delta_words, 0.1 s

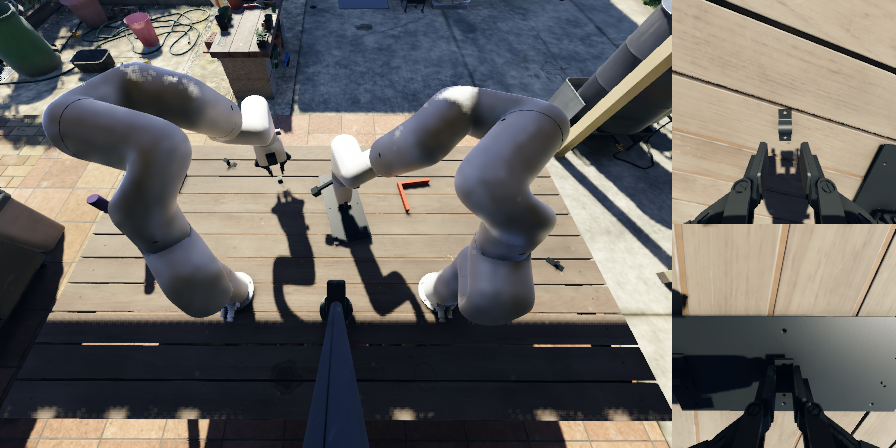R 22 739 479, 0 100 0, -22 0 98, 17. L -230 708 600, 0 100 0, 95 0 31, 34. Camera 788, 0 89 46, 100 0 0

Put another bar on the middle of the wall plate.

R down 7 tipaway 0 close 17
